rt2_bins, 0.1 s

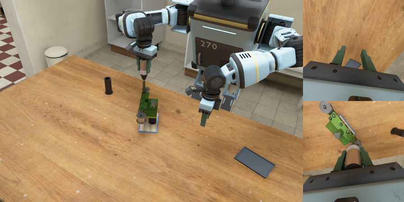R 497 -220 280, -1 0 -100, 0 -100 0, 37. L 557 127 182, -1 0 -100, -99 -10 1, 44. Base. Camera 1327 321 861, -68 -40 -61, -53 85 3

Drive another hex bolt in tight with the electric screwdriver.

0 133 130 130 128 128 128 193 128 128 128 128 128 128 152 128 128 128
